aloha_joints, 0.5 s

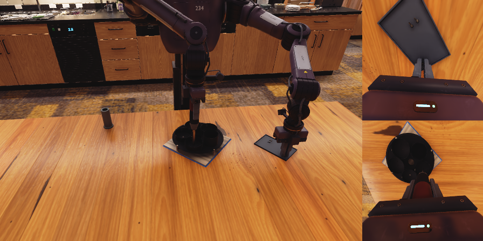R joints 117 7 -128 91 -55 26 -104, 500 -27 950, 0 0 -100, 99 12 0, 37. L joints 73 41 -97 58 -68 -2 107, 562 336 775, 0 0 -100, 2 100 0, 6. Torso joints 740. Base. Camera 1251 -133 1420, -83 6 -55, 8 100 -1
[1.280, 0.707, -1.694, 1.020, -1.184, -0.032, 1.869, 0.05, 2.040, 0.121, -2.234, 1.582, -0.964, 0.458, -1.815, 0.34, 0.740, 0.000, 0.000, 0.000]

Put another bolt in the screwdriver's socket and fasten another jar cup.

[1.273, 0.755, -1.684, 1.098, -1.183, -0.054, 1.893, 0.00, 2.043, 0.122, -2.233, 1.584, -0.965, 0.459, -1.815, 0.25, 0.740, 0.000, 0.000, 0.000]
